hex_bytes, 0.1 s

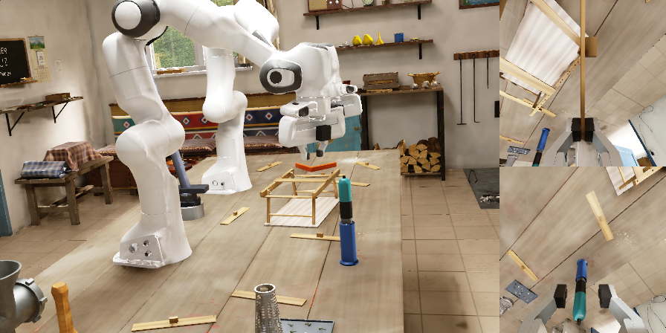R 139 309 1485, -7 100 6, 83 2 56, 36. L 255 318 1877, 9 99 -6, 94 -6 33, 4. Camera 579, -2 22 98, 100 9 0

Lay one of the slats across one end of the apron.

8B888180783086D90C8B67A778B7F77867AD904FFF
